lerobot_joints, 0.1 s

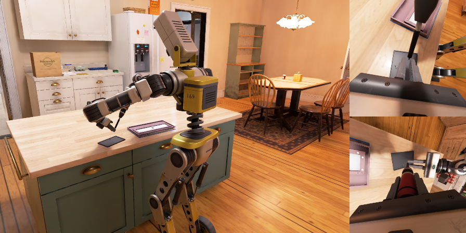R joints 71 19 -71 86 -93 69 -134, 470 65 207, -1 57 -82, -26 79 56, 35. L joints 55 50 -72 82 -69 60 -75, 470 168 81, -1 -67 -74, -100 1 0, 11. Torso joints 427. Base. Camera -730 1027 620, 60 -74 -30, -77 -63 2
{"right_j1.pos": 70.9, "right_j2.pos": 18.7, "right_j3.pos": -71.5, "right_j4.pos": 86.2, "right_j5.pos": -92.6, "right_j6.pos": 69.3, "right_j7.pos": -133.6, "right_grip.pos": 31, "left_j1.pos": 54.5, "left_j2.pos": 49.7, "left_j3.pos": -71.9, "left_j4.pos": 82.1, "left_j5.pos": -69.1, "left_j6.pos": 60.2, "left_j7.pos": -75.0, "left_grip.pos": 10, "t1.pos": 426.6, "forward.pos": 0.0, "left.pos": 0.0, "turn_left.pos": 0.0}

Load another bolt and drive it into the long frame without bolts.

{"right_j1.pos": 71.6, "right_j2.pos": 19.3, "right_j3.pos": -71.2, "right_j4.pos": 86.7, "right_j5.pos": -92.1, "right_j6.pos": 70.3, "right_j7.pos": -132.9, "right_grip.pos": 0, "left_j1.pos": 54.5, "left_j2.pos": 49.8, "left_j3.pos": -71.9, "left_j4.pos": 82.3, "left_j5.pos": -69.4, "left_j6.pos": 60.0, "left_j7.pos": -75.6, "left_grip.pos": 10, "t1.pos": 426.7, "forward.pos": 0.0, "left.pos": 0.0, "turn_left.pos": 0.0}
